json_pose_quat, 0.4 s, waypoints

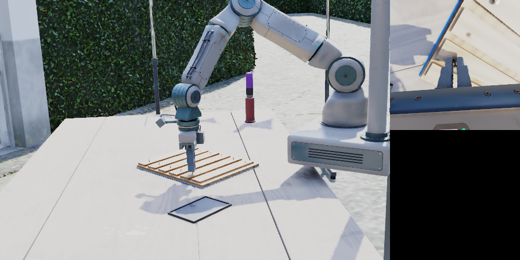R 424 357 41, -2 -1 -100, 39 -92 0, 6. Base. Camera -453 1706 574, 52 -82 -25, -85 -53 -4
{"arm": {"position": [0.424, 0.357, 0.041], "rotation": [0.003, 0.980, 0.199, -0.012], "gripper": 0.006}, "base": [0.000, 0.000, 0.000]}

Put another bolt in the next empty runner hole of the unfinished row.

{"arm": {"position": [0.420, 0.359, 0.038], "rotation": [0.004, 0.980, 0.199, -0.022], "gripper": 0.000}}
